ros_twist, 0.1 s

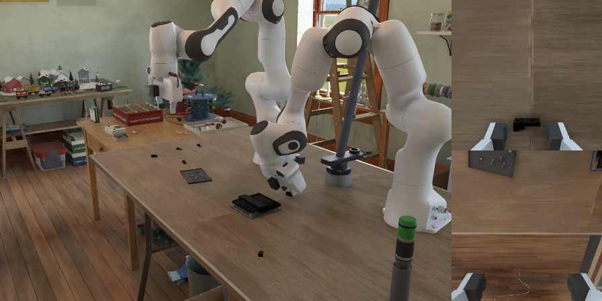R 585 -258 325, 0 0 -100, 0 100 0, 80. L 242 -4 27, -47 -1 -88, -1 100 0, 38. Camera 1202 1146 635, -50 -82 -30, -85 52 -2

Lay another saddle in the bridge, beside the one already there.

right_twist: {linear: {x: 0.000, y: 0.000, z: 0.000}, angular: {x: 0.00, y: 0.00, z: 0.00}}
right_gripper: {position: 0.080}
left_twist: {linear: {x: -0.003, y: -0.005, z: -0.029}, angular: {x: 0.00, y: 0.00, z: 0.00}}
left_gripper: {position: 0.038}
